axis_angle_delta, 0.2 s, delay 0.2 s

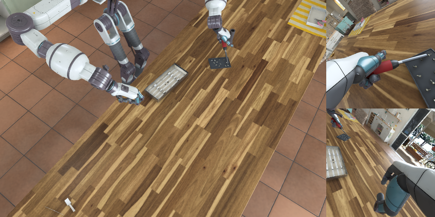R 558 -581 283, 0 0 -100, 86 51 0, 17, tips 25 32 133, 26 85 135, 9 55 93. L 652 293 42, -19 -4 -98, -57 -81 15, 0, tips 83 -118 98, 32 -40 87, 8 -40 76. Base. Camera 1125 -1093 1469, -30 42 -86, 82 58 0

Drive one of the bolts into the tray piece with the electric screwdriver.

right position: 0.0 0.0 0.0; thumb: 0.0 0.0 0.0; index: 0.0 0.0 0.0; middle: 0.0 -0.1 0.0
left position: 0.5 -0.6 -0.4; rotation: -0.30 -0.95 -0.05 0.3; thumb: 0.0 0.1 0.1; index: 0.0 -0.2 -0.7; middle: -0.1 -0.7 -0.7
base: 0.0 0.0 0.0
